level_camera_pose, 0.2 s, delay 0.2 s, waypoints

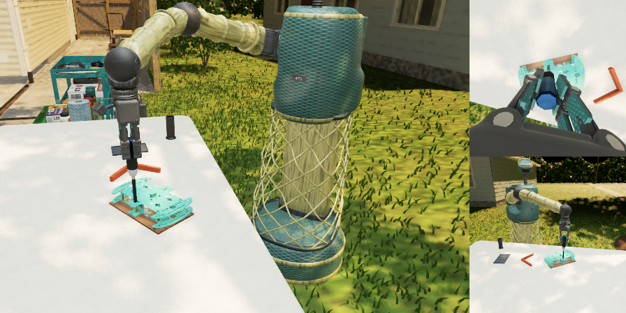R -277 383 908, 0 100 0, -36 0 93, 26. Base. Camera 599, 1 40 92, 100 -3 0
R431596477500600500464500593026 B500500500

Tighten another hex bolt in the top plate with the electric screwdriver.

R431597477501600500464500593000
